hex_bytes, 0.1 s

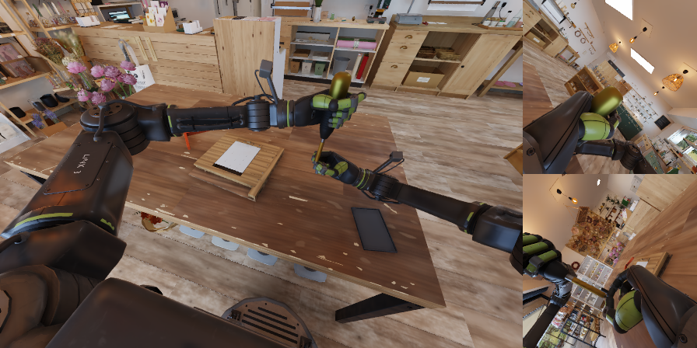R 150 355 372, -93 -19 -30, -30 0 95, 0, tips 18 39 106, 20 52 108, 7 45 63, -10 43 56, -22 42 51. L 199 171 326, 69 -7 -72, -70 15 -70, 0, tips 36 -63 102, 19 -35 72, 5 -34 72, -9 -30 67, -22 -28 67. Base. Head 17 47. Camera 544, 0 73 68, 100 0 0

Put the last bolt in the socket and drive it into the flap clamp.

8008008007A68037EBFFF8008008008008008008008008008008008008008008007FF8007F8800800800FEB800800800800800800800800800800800800800800800800800800800800
